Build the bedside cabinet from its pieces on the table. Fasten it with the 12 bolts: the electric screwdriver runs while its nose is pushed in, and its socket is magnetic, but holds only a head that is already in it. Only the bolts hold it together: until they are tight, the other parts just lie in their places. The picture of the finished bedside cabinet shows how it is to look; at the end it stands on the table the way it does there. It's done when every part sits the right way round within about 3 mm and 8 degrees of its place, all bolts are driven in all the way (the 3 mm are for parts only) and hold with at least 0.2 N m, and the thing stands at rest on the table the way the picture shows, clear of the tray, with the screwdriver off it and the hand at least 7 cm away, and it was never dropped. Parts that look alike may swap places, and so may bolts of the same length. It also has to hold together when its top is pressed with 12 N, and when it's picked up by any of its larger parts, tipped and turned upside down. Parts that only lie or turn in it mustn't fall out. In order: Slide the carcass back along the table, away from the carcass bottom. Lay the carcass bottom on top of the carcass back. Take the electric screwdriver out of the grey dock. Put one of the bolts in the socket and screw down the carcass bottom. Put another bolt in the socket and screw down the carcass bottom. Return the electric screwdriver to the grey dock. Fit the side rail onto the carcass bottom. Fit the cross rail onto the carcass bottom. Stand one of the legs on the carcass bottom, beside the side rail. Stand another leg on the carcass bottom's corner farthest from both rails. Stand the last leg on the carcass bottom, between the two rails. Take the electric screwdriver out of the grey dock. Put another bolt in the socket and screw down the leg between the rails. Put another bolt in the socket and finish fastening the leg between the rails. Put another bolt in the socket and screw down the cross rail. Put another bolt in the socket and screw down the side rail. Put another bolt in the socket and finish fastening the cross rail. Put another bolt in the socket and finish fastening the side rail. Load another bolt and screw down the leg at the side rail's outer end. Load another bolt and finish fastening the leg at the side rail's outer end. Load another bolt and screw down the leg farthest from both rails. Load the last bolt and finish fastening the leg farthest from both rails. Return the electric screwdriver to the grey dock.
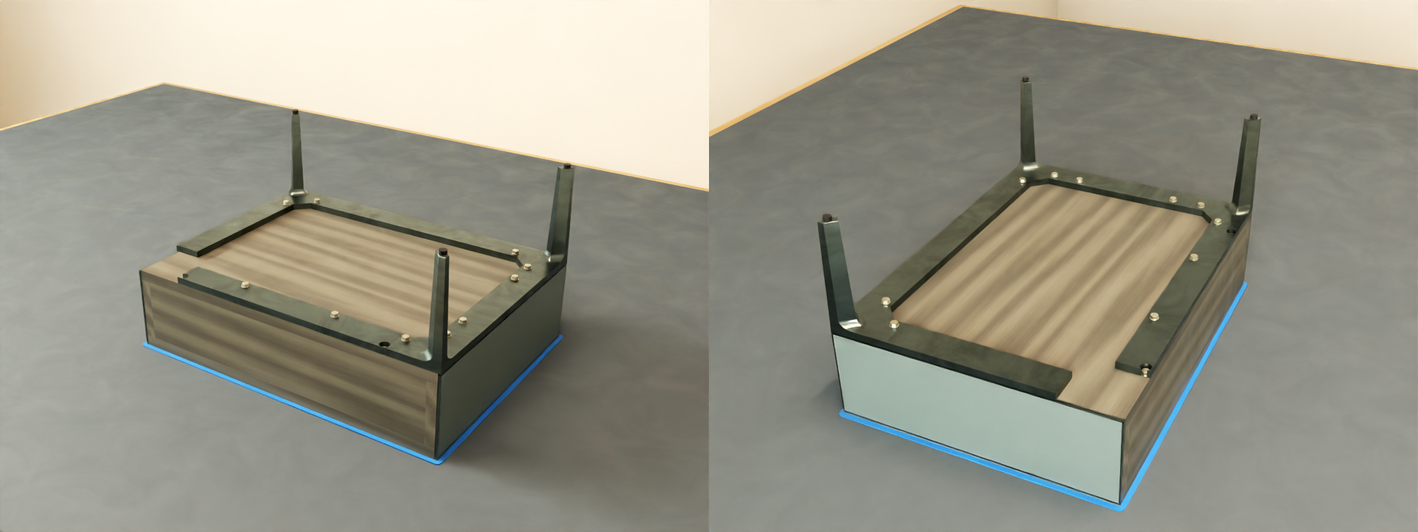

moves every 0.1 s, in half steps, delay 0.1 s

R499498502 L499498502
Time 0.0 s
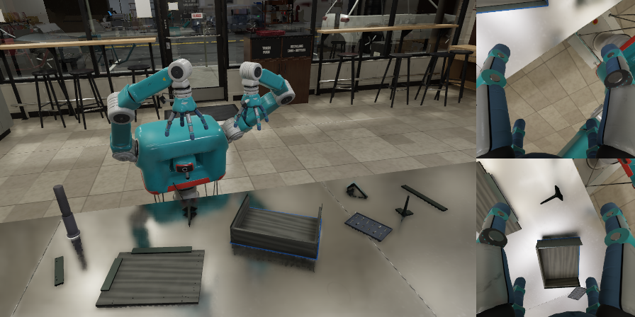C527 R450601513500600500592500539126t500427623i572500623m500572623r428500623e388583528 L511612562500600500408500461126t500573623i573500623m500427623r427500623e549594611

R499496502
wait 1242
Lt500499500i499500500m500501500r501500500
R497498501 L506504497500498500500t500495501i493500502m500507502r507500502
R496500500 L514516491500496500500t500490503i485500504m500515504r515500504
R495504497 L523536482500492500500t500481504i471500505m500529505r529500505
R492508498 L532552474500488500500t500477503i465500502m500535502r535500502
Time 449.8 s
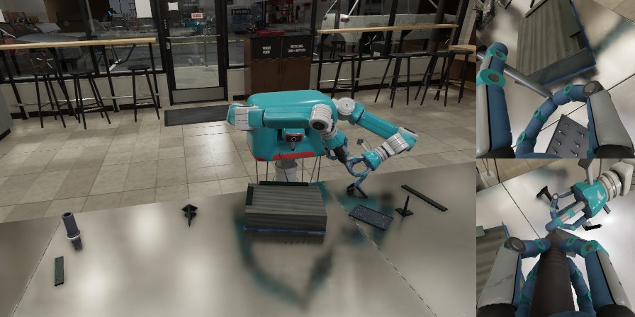C527 R593629516551578535547508412024t500482622i515500623m500520622r477500622e505598535 L611659527416553486478492597000t500505611i575500622m500494611r424500622e694650593

Rt498522487i483506491m491464473r538507470
Rt498522487i483506491m491464474r538507470
Rt498522487i483506491m491464474r538507470
Rt498522487i483506491m491464473r538507470
R499496502t498522487i483506491m491464473r538507470
Rt498522487i483506491m491464474r538507470
Rt498522487i483506491m491464474r538507470
Rt498522487i483506491m491464474r538507470
Rt498522487i483506491m491464473r538507470
Rt498522487i483506491m491464473r538507470
Rt498522487i483506491m491464474r538507470
Rt498522487i483506491m491464474r538507470
Rt498522487i483506491m491464473r538507470
Rt498522487i483506491m491464473r538507470
Rt498522487i483506491m491464473r538507470
Rt498522487i483506491m491464474r538507470
Rt498522487i483506491m491464474r538507470
Rt498522487i483506491m491464473r538507470
Rt498522487i483506491m491464473r538507470
Rt498522487i483506491m491464473r538507470
Rt498522487i483506491m491464474r538507470
Rt498522487i483506491m491464474r538507470
Rt498522487i483506491m491464473r538507470
Rt498522487i483506491m491464473r538507470
Rt498522487i483506491m491464473r538507470
Rt498522487i483506491m491464474r538507470
Rt498522487i483506491m491464474r538507470 L501498503
Rt498522487i483506491m491464473r538507470 L501500503
Rt498522487i483506491m491464473r538507470 L503502504
Rt498522487i483506491m491464473r538507470 L506504505
Rt498522487i483506491m491464473r538507470 L508508506
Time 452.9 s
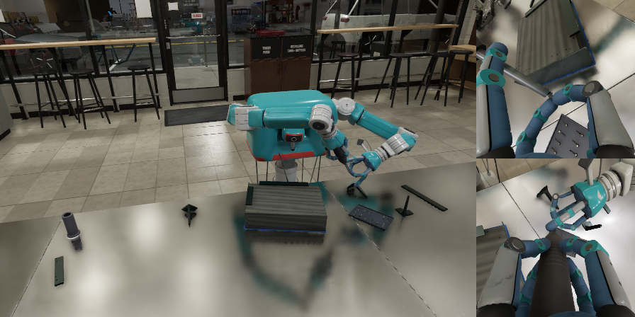C527 R593629516551578535547508412024t500482622i515500623m500520622r477500622e505598535 L611660528416553486478492597000t500505611i575500622m500494611r424500622e695650594

Rt498522487i483506491m491464473r538507470 L507510508496502500500
Rt498522487i483506491m491464473r538507470 L508512506492504503500
Rt498522487i483506491m491464473r538507470 L506512505489506503500
Rt498522487i483506491m491464473r538507470 L505508503488506501500
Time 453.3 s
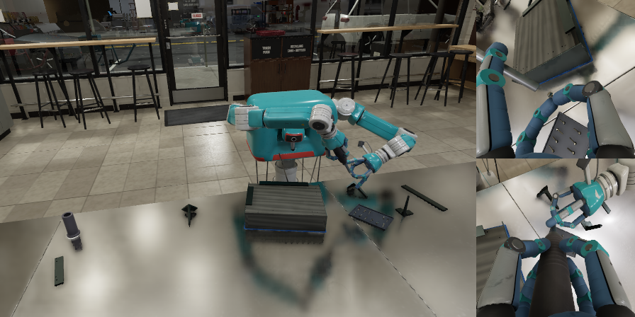C527 R593629516551579535547508412024t500482622i515500623m500520622r477500622e505598535 L613662529416552486480494598000t500505611i575500622m500494611r424500622e695652596

Rt498522487i483506491m491464473r538507470 L504504502491504500500
Rt498522487i483506491m491464473r538507470
Rt498522487i483506491m491464473r538507470 L501498503499502502500
Rt498522487i483506491m491464473r538507470
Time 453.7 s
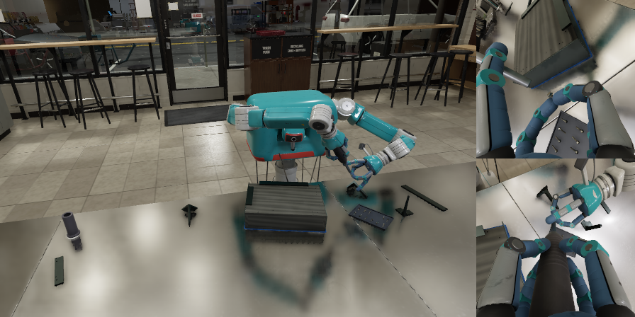C527 R593629516551579535547508412024t500482622i515500623m500520622r477500622e505598535 L614664529415550485483500599000t500505611i575500622m500494611r424500622e695654597

Rt498522487i483506491m491464473r538507470
Rt498522487i483506491m491464473r538507470
Rt498522487i483506491m491464473r538507470
Rt498522487i483506491m491464473r538507470
Rt498522487i483506491m491464473r538507470
Rt498522487i483506491m491464473r538507470
Rt498522487i483506491m491464473r538507470
Rt498522487i483506491m491464473r538507470
Rt498522487i483506491m491464473r538507470
Rt498522487i483506491m491464473r538507470
R499494502496496498500t498522487i483506491m491464473r538507470
R499494502493490496500t498522487i483506491m491464473r538507470
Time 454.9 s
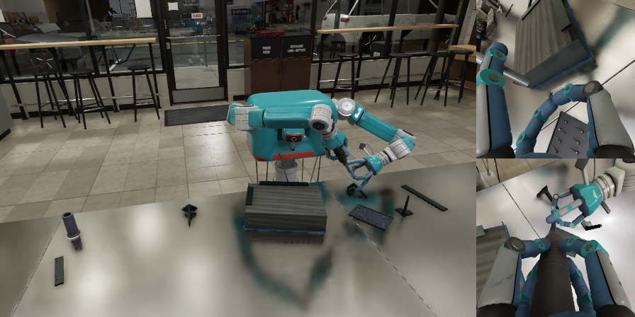C527 R593629515551579535548507413024t500482622i515500623m500520622r477500622e505598535 L614664529414550486484500599000t500505611i575500622m500494611r424500622e695654597

R496494503490484493500t498522487i483506491m491464473r538507470
R496496503487480491500t498522487i483506491m491464473r538507470e498500499
R497494501485476490500t498522487i483506491m491464473r538507470
R497492501483472489500t498522487i483506491m491464473r538507470
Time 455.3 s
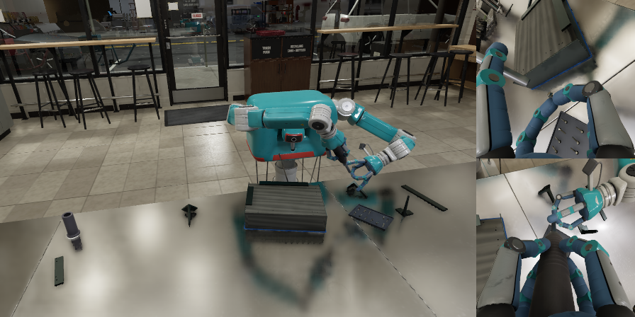C527 R592628515551578535561496421024t500482622i515500623m500520622r477500622e505599535 L614664529414550486484500599000t500505611i575500622m500494611r424500622e695654597

R496492503481472488500t498522487i483506491m491464473r538507470
R496494503482472486500t498522487i483506491m491464473r538507470
R496494503482472486500t498522487i483506491m491464473r538507470
R497494501483472489500t498522487i483506491m491464473r538507470
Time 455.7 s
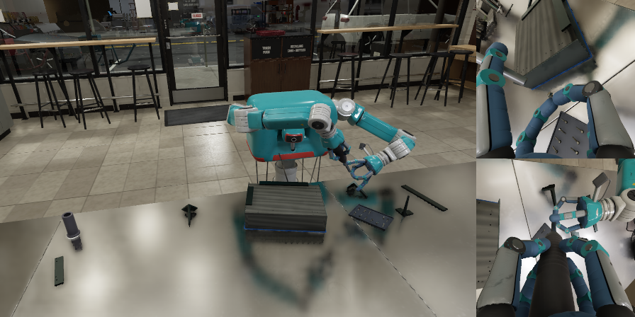C527 R592628515551578536575479437024t500482622i515500623m500520622r477500622e505600534 L614664529414550486484500599000t500505611i575500622m500494611r424500622e695654597

R496494503483472489500t498522487i483506491m491464473r538507470
R496494503481472488500t498522487i483506491m491464473r538507470e496500498
R496494503481474488500t498522487i483506491m491464473r538507470
R498492504482474486500t498522487i483506491m491464473r538507470 L499498502498500499500
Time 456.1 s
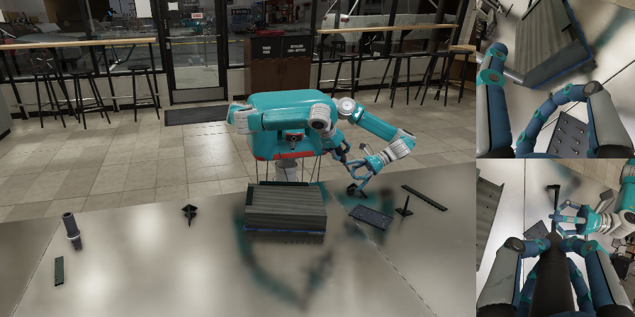C527 R591627515551578536583467455024t500482622i515500623m500520622r477500622e505601534 L614664529414550486484500599000t500505611i575500622m500494611r424500622e695654597

R497498501483472489500t498522487i483506491m491464473r538507470
R497494501483472489500t498522487i483506491m491464473r538507470
R496494503481472488500t498522487i483506491m491464473r538507470
R496494503481472488500t498522487i483506491m491464473r538507470
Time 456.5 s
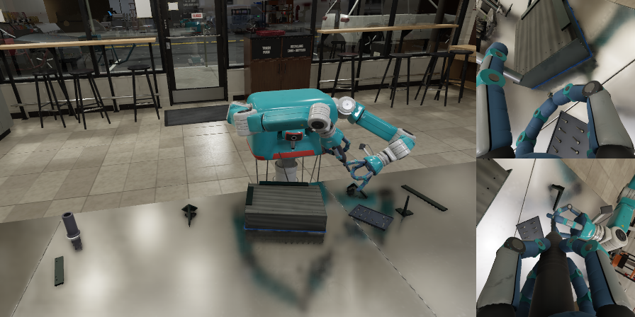C527 R591628515550578536586455478024t500482622i515500623m500520622r477500622e505602534 L614664529415550486484501599000t500505611i575500622m500494611r424500622e695653597

R497492501484472487500t498522487i483506491m491464473r538507470
R497492501484472487500t498522487i483506491m491464473r538507470
R496494503481472488500t498522487i483506491m491464473r538507470
R496494503481474488500t498522487i483506491m491464473r538507470e496498500
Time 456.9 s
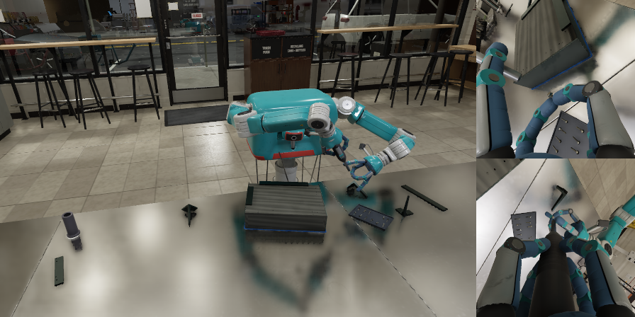C527 R590627514550579537583444507024t500482622i515500623m500520622r477500622e505604533 L614664529415550486484501599000t500505611i575500622m500494611r424500622e695653597

R496494503481474488500t498522487i483506491m491464473r538507470
R496492503483474489500t498522487i483506490m491464473r538507470
R496494503485474490500t498522487i483506490m491464473r538507470
R499494502487478491500t498522486i483506490m491464473r538507470
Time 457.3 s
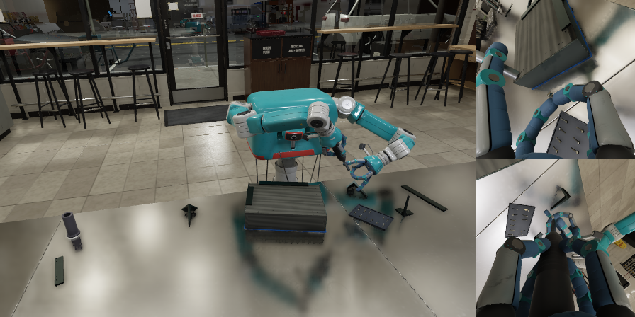C527 R589627514549579537574440530024t500482622i515500623m500520622r477500622e505604533 L614664529415550486484501599000t500505611i575500622m500494611r424500622e695653598

R499494502490484493500t498522487i483506491m491464473r538507470
R499494502494492495500t498522487i483506491m491464473r538507470
Rt498522487i483506491m491464473r538507470
Rt498522486i483506490m491464473r538507470
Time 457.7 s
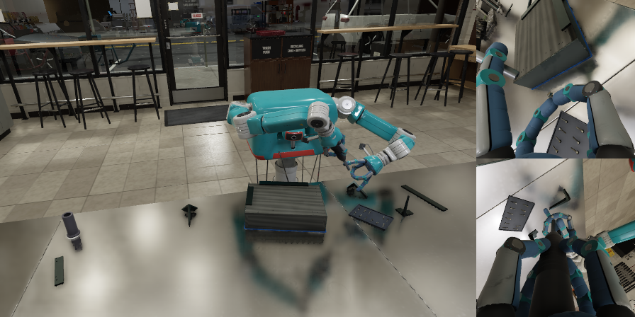C527 R590627514550579537569439539024t500482622i515500623m500520622r477500622e505605533 L614664529415550486484501599000t500505611i575500622m500494611r424500622e695653598

R499494502500498500500t498522486i483506490m491464473r538507470
Rt498522486i483506490m491464473r538507470
Rt498522487i483506491m491464473r538507470
Rt498522487i483506491m491464473r538507470
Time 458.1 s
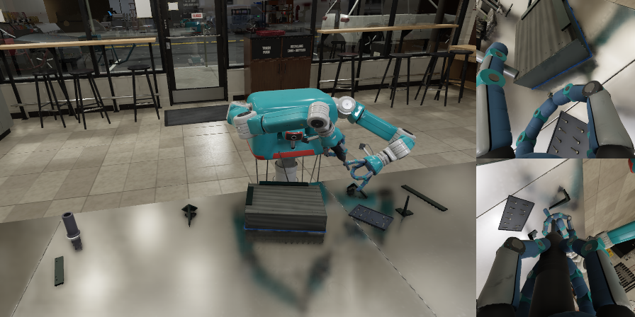C527 R589626514549579537569439539024t500482622i515500623m500520622r477500622e505605533 L614664529415550486484501599000t500505611i575500622m500494611r424500622e695653598

Rt498522487i483506491m491464473r538507470
Rt498522486i483506490m491464473r538507470
Rt498522486i483506490m491464473r538507470
Rt498522486i483506490m491464473r538507470
Rt498522487i483506491m491464473r538507470 Lm500508493
Rt498522487i483506491m491464473r538507470
Rt498522487i483506491m491464473r538507470
Rt498522486i483506490m491464473r538507470
Rt498522486i483506490m491464473r538507470
Rt498522486i483506490m491464473r538507470
Rt498522487i483506491m491464473r538507470
Rt498522487i483506491m491464473r538507470
Rt498522487i483506491m491464473r538507470
Rt498522486i483506490m491464473r538507470
Rt498522486i483506490m491464473r538507470
Rt498522486i483506490m491464473r538507470
Rt498522487i483506491m491464473r538507470
Rt498522487i483506491m491464473r538507470
Rt498522487i483506491m491464473r538507470
Rt498522486i483506490m491464473r538507470
Rt498522486i483506490m491464473r538507470
Rt498522486i483506490m491464473r538507470
Rt498522487i483506491m491464473r538507470
Rt498522487i483506491m491464473r538507470
Rt498522487i483506491m491464473r538507470
Rt498522486i483506490m491464473r538507470
Rt498522486i483506490m491464473r538507470
Rt498522486i483506490m491464473r538507470
Rt498522487i483506491m491464473r538507470
Rt498522487i483506491m491464473r538507470
Rt498522487i483506491m491464473r538507470
Rt498522487i483506491m491464473r538507470
Rt498522486i483506490m491464473r538507470
Rt498522486i483506490m491464473r538507470
Rt498522486i483506490m491464473r538507470
Rt498522487i483506491m491464473r538507470
Rt498522487i483506491m491464473r538507470
Rt498522487i483506491m491464473r538507470
Rt498522487i483506491m491464473r538507470
Rt498522486i483506490m491464473r538507470
Rt498522486i483506490m491464473r538507470
Rt498522486i483506490m491464473r538507470
Rt498522487i483506491m491464473r538507470
Rt498522487i483506491m491464473r538507470
Rt498522487i483506491m491464473r538507470
Rt498522487i483506491m491464473r538507470
Rt498522486i483506490m491464473r538507470
Rt498522486i483506490m491464473r538507470
Rt498522487i483506491m491464473r538507470
Rt498522487i483506491m491464473r538507470
Rt498522487i483506491m491464473r538507470
Rt498522487i483506491m491464473r538507470
Rt498522486i483506490m491464473r538507470
Rt498522486i483506490m491464473r538507470
Rt498522486i483506490m491464473r538507470
Rt498522487i483506491m491464473r538507470
Rt498522486i483506491m491464473r538507470
Rt498522486i483506491m491464473r538507470
Rt498522486i483506491m491464473r538507470
Rt498522487i483506491m491464473r538507470
Rt498522487i483506491m491464473r538507470
R499496502500502500500t498522486i483506490m491464473r538507470
R499496502502506501500t498522486i483506490m491464473r538507470
R501498503504510505500t498522486i483506491m491464473r538507470
R505502503510514507500t498522486i483506491m491464473r538507470
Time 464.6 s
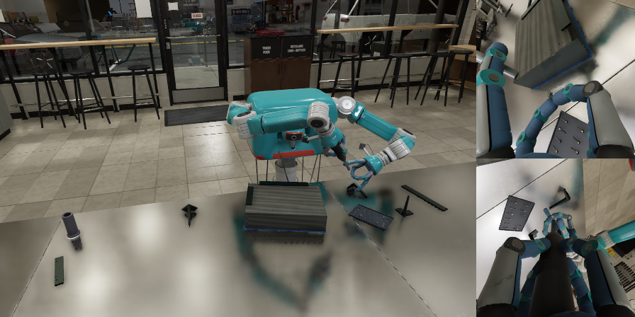C527 R590627514550579536570439536024t500482622i515500623m500520622r477500622e505605533 L614664529415550486484501599000t500505611i575500622m500494611r424500622e695653598

R507502504513520509500t498522486i483506491m491464473r538507470
R506502505515524510500t498522487i483506491m491464473r538507470
R504502505515526510500t498522486i483506490m491464472r538507470
R506504505517526511500t498522486i483506490m491464472r538507470
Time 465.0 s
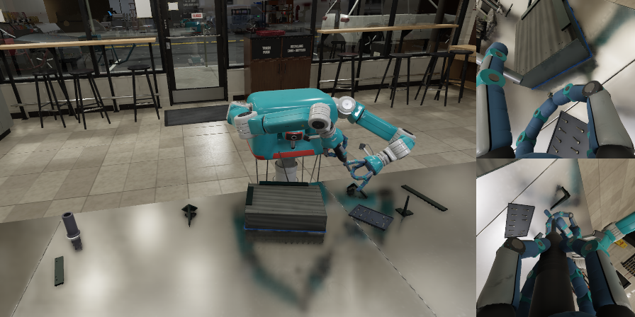C527 R591628515550579537579442518024t500482622i515500623m500520622r477500622e506605533 L614664529415550486484501599000t500505611i575500622m500494611r424500622e695653598

R506502505517524511500t498522486i483506491m491464473r538507470
R505502503513522509500t498522486i483506491m491464473r538507470
R504500502510518507500t498522486i483506491m491464473r538507470
R501498503508512506500t498522486i483506490m491464472r538507470
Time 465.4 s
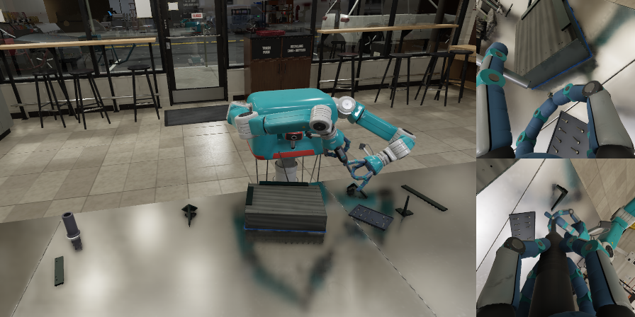C527 R592630515550578536585447497024t500482622i515500623m500520622r477500622e506605533 L614664529415550486484501599000t500505611i575500622m500494611r424500622e695653598

R501496503505508503500t498522486i483506490m491464472r538507470
Rt498522486i483506491m491464473r538507470
Rt498522486i483506491m491464473r538507470
Rt498522486i483506491m491464473r538507470
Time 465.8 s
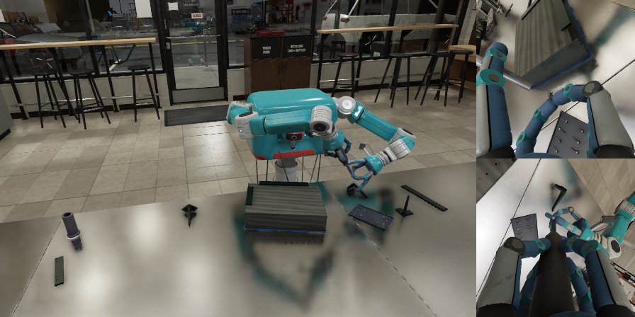C527 R592630515550578537586449491024t500482622i515500623m500520622r477500622e506605533 L614664529415550486484501599000t500505611i575500622m500494611r424500622e695653598

Rt498522486i483506490m491464472r538507470
Rt498522486i483506490m491464472r538507470
Rt498522486i483506491m491464473r538507470
Rt498522486i483506491m491464473r538507470
Rt498522486i483506491m491464473r538507470
Rt498522486i483506490m491464472r538507470
Rt498522486i483506490m491464472r538507470
Rt498522486i483506491m491464473r538507470
Rt498522486i483506491m491464473r538507470
Rt498522486i483506491m491464473r538507470
Rt498522486i483506490m491464472r538507470
Rt498522486i483506490m491464472r538507470
Rt498522486i483506491m491464473r538507470
Rt498522486i483506491m491464473r538507470
Rt498522486i483506491m491464473r538507470
Rt498522486i483506491m491464473r538507470
Rt498522486i483506490m491464472r538507470
Rt498522486i483506490m491464472r538507470
Rt498522486i483506491m491464473r538507470
Rt498522486i483506491m491464473r538507470
Rt498522486i483506491m491464473r538507470
Rt498522486i483506491m491464473r538507470
Rt498522486i483506491m491464473r538507470
Rt498522486i483506490m491464472r538507470
Rt498522486i483506490m491464472r538507470
Rt498522486i483506491m491464473r538507470
Rt498522486i483506491m491464473r538507470
Rt498522486i483506491m491464473r538507470
Rt498522486i483506491m491464473r538507470
Rt498522486i483506491m491464473r538507470
Rt498522486i483506491m491464473r538507470
Rt498522486i483506490m491464472r538507470
Rt498522486i483506490m491464472r538507470
Rt498522486i483506491m491464473r538507470
Rt498522486i483506491m491464473r538507470
Rt498522486i483506491m491464473r538507470
Rt498522486i483506491m491464472r538507470
Rt498522486i483506491m491464473r538507470
Rt498522486i483506491m491464473r538507470
Rt498522486i483506491m491464473r538507470
Rt498522486i483506491m491464473r538507470
Rt498522486i483506491m491464473r538507470
Rt498522486i483506491m491464473r538507470
Rt498522486i483506491m491464473r538507470
Rt498522486i483506491m491464473r538507470
Rt498522486i483506491m491464473r538507470
Rt498522486i483506491m491464473r538507470
Rt498522486i483506491m491464473r538507470
Rt498522486i483506491m491464473r538507470
Rt498522486i483506491m491464473r538507470
Rt498522486i483506491m491464473r538507470 L497492501503500499500
Rt498522486i483506491m491464472r538507470 L495486497506500501500
Rt498522486i483506491m491464473r538507470 L493484496508502502500
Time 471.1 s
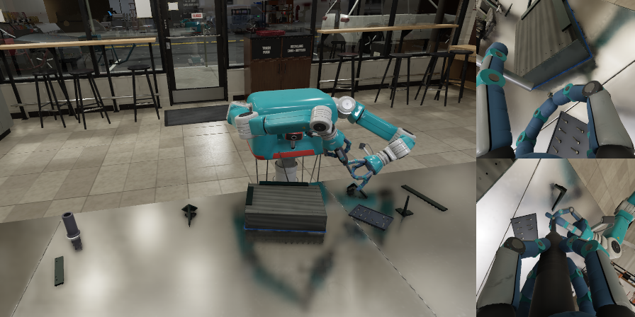C527 R592630515550578537586449491024t500482622i515500623m500520622r477500622e506605533 L613663528414550487484498599000t500505611i575500622m500494611r424500622e694652596

Rt498522486i483506491m491464473r538507470 L495488497509502500500
Rt498522486i483506491m491464473r538507470 L494488499506502501500
Rt498522486i483506491m491464473r538507470 L493488501506504501500
Rt498522486i483506491m491464472r538507470 L496490500506502501500
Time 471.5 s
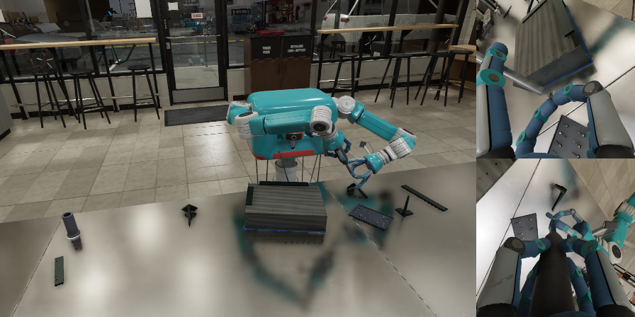C527 R592630515550578537586449491024t500482622i515500623m500520622r477500622e506605533 L612661528414550491485493599000t500505611i575500622m500494611r424500622e693651594

Rt498522486i483506491m491464472r538507470 L497492501
Rt498522486i483506491m491464473r538507470 L499494502
Rt498522486i483506491m491464473r538507470 L497494501
Rt498522486i483506491m491464473r538507470 L498496499
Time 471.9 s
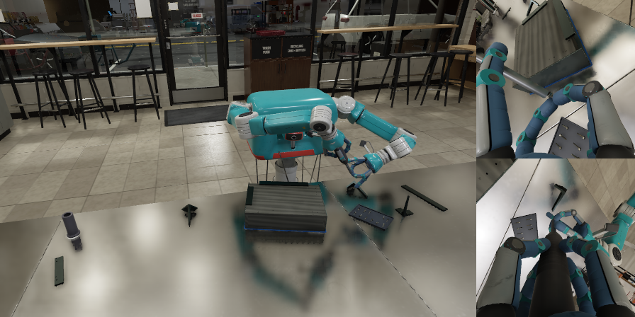C527 R592630515550578537586449491024t500482622i515500623m500520622r477500622e506605533 L612660527414550492486491599000t500505611i575500622m500494611r424500622e692651592

Rt498522486i483506491m491464473r538507470 L498496499
Rt498522486i483506491m491464472r538507470 L497496501499496497500
Rt498522486i483506491m491463472r538507470 L499496502496490495500
Rt498522486i483506491m491463472r538507470 L498496504492486494500
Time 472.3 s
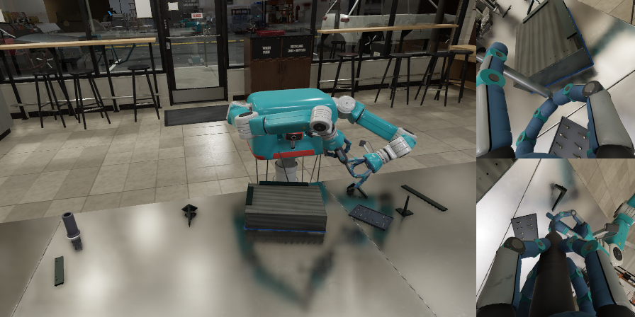C527 R592630515550578537586449491024t500482622i515500623m500520622r477500622e506605533 L611660527415551489482493598000t500505611i575500622m500494611r424500622e693650593

R501496503t498522486i483506491m491464473r538507470 L498496504492484494500
Rt498522486i483506491m491464473r538507470 L500496504497490496500
Rt498523486i483506491m491464473r538507470 L499496502504500500500
Rt498522486i483506491m491464473r538507470 L500496500507504504500
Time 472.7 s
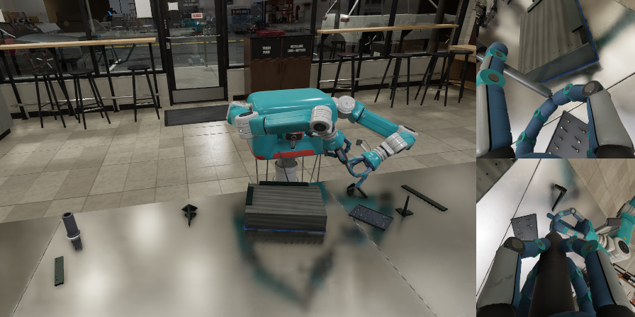C527 R593630515550578537586449492024t500482622i515500623m500519622r477500622e507605533 L612660527417553482476495597000t500505611i575500622m500494611r424500622e695649594

Rt498522486i483506491m491464473r538507470 L499494502505504503500
Rt498522486i483506491m491464473r538507470 L499496502504504502500
Rt498522486i483506491m491464473r538507470 L499496502502502501500t500497498
Rt498522486i483506491m491464473r538507470
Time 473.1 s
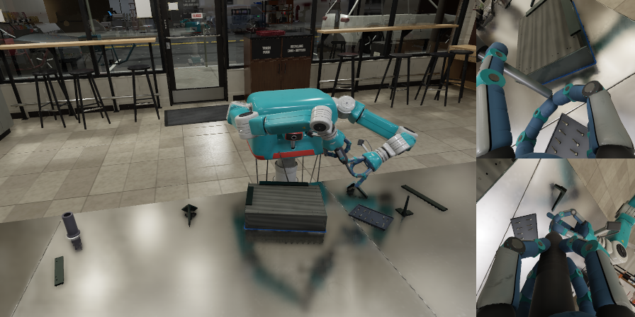C527 R592630515550578537586449491024t500482622i515500623m500519622r477500622e507605533 L611660527416552486478491597000t500505611i575500622m500494611r424500622e694649593

Rt498522486i483506491m491464473r538507470
Rt498522486i483506491m491464473r538507470
Rt498522486i483506491m491464473r538507470
Rt498522486i483506491m491464473r538507470
Rt498522486i483506491m491464473r538507470
Rt498522486i483506491m491464473r538507470
Rt498522486i483506491m491464473r538507470
Rt498522486i483506491m491464473r538507470
Rt498522486i483506491m491464473r538507470
Rt498522486i483506491m491464473r538507470
Rt498522486i483506491m491464473r538507470
Rt498522486i483506491m491464473r538507470
Rt498523486i483506491m491464473r538507470
Rt498523486i483506491m491464473r538507470
Rt498522486i483506491m491464473r538507470
Rt498522486i483506491m491464473r538507470
Rt498522486i483506491m491464473r538507470
Rt498523486i483506491m491464473r538507470
Rt498523486i483506491m491464473r538507470 Lm500509493
Rt498523486i483505491m491464473r538507470
Rt498522486i483505491m491464473r538507470
Rt498522486i483505491m491464473r538507470
Rt498523486i483505491m491464473r538507470
Rt498523486i483505491m491464473r538507470
Rt498523486i483505491m491464473r538507470
Rt498523486i483505491m491464473r538507470
Rt498523486i483505491m491464473r538506470
Rt498523486i483505491m491464473r538506470
Rt498523486i483505491m491464473r538506470
Rt498523486i483505491m491464473r538506470
Rt498523486i483505491m491464473r538506470
Rt498523486i483505491m491464473r538506470
Rt498523486i483505491m491464473r538506470
Rt498523486i483505491m491464473r538506470
Rt498523486i483505491m491464473r538506470
Rt498523486i483505491m491464473r538506470
Rt498523486i483505491m491464473r538506470
Rt498523486i483505491m491464473r538506470
Rt498523486i483505491m491464473r538506470
Rt498523486i483505491m491464473r538506470 L499498502t500498498m500506495
Rt498523486i483505491m491464473r538506470 Lt500499500m500502499
Rt498523486i483505491m491464473r538506470 Lt500501500m500499500
Rt498523486i483505491m491464473r538506470 Lt500503500m500497500
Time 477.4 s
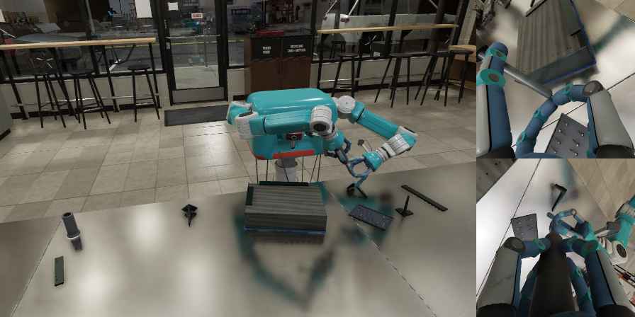C527 R592630515550578537586449491024t500482622i515500623m500519622r477500622e507605533 L611660527416553486478491597000t500505611i575500622m500494611r424500622e694649593

Rt498523486i483505491m491464473r538506470 Lt500504500m500496500
Rt498523486i483505491m491464473r538506470 Lt500505500i501500499m500495500r499500499
Rt498523486i483505491m491464473r538506470 Lt500506500i511500494m500494500r489500494
Rt498523486i483505491m491464473r538506470 Li514500492
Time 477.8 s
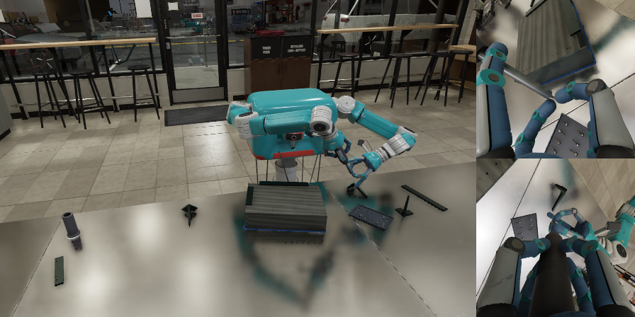C527 R593630515550578537586449491024t500482622i515500623m500520622r477500622e507605533 L611660527416553486478491597007t500510611i575500622m500490611r424500622e694649593

Rt498523486i483505491m491464473r538506470 Li514500492r489500493
Rt498523486i483505491m491464473r538506470 Lr489500492
Rt498523486i483505491m491464473r538506470 Li509500494r490500493
Rt498523486i483505491m491464473r538506470 L499494502496502500500i509500493r493500495
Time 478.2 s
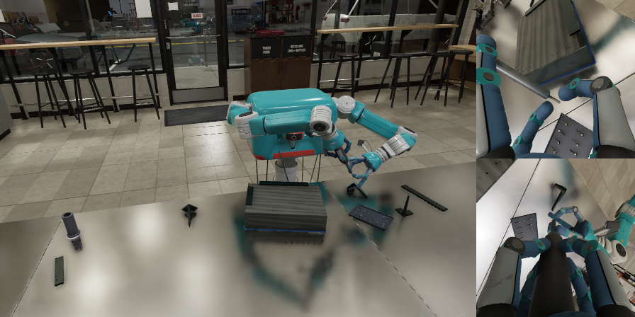C527 R592630515550578536586449491024t500482622i515500623m500520622r477500622e506605533 L611660527416553486478491597014t500514611i587500616m500486611r410500613e694649593

Rt498523486i483505491m491464473r538506470 L499496502493504501500i508500493r496500497
Rt498523486i483505491m491464473r538506470 L499498502493504501500i507500493
Rt498523486i483505491m491464473r538506470 L501498503493504501500i504500496r499500499
R497492501t498523486i483505491m491464473r538506470 L501500503i502500498
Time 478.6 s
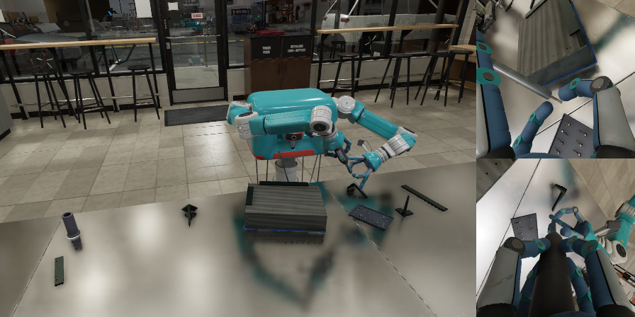C527 R593630515550578537586449491024t500482622i515500623m500520622r477500622e507605533 L611660527416552486481496598014t500514611i594500611m500486611r404500609e694650594

R496490500t498523486i483505491m491464473r538506470 L501502503i502500498
R496488500t498523486i483505491m491464473r538506470 L501504503i502500498r499500499
R493486501t498523486i483505491m491464473r538506470 L502504505i502500498
R492484498t498523486i483505491m491464473r538506470 L505506507
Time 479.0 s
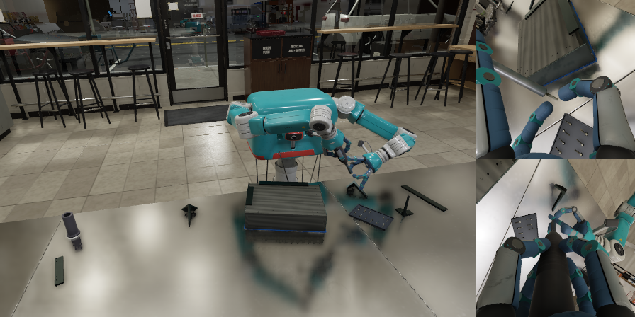C527 R592629515550578537586449491024t500482622i515500623m500520622r477500622e506604533 L612661527415551486481497598014t500514611i593500611m500486611r405500610e694651594

R491482495t498523486i483505491m491464473r538506470 L510508507i502500498
R489478492t498523486i483505491m491464473r538506470 L511512506i502500498
R484478487498502504500t498523486i483505491m491464473r538506470 L512516499503496495500t500499500i504500497m500501500
R475490478494506512500t498523486i483505491m491464473r538506470e497476505 L516520481509490478500
